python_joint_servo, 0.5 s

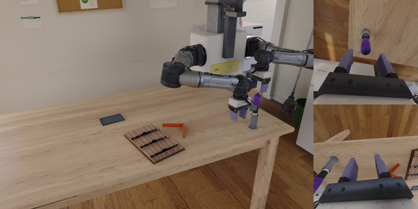R joints 95 44 -104 120 88 -79 71, 438 -171 173, 0 0 -100, 8 -100 0, 46. L joints 86 24 -80 130 92 -98 16, 337 38 248, 0 -2 -100, -100 -1 0, 62. Torso joints 452. Base. Camera 1272 -924 763, -84 33 -43, 38 92 -4
right.servo_j([1.663, 0.768, -1.820, 2.097, 1.533, -1.374, 1.241])
right.gripper.move(0.046)
left.servo_j([1.497, 0.422, -1.395, 2.268, 1.608, -1.709, 0.279])
left.gripper.move(0.062)
torso.move(0.452)
base.move(0.000, 0.000, 0.000)

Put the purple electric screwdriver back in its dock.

left.servo_j([1.517, 0.419, -1.375, 2.262, 1.641, -1.720, 0.281])
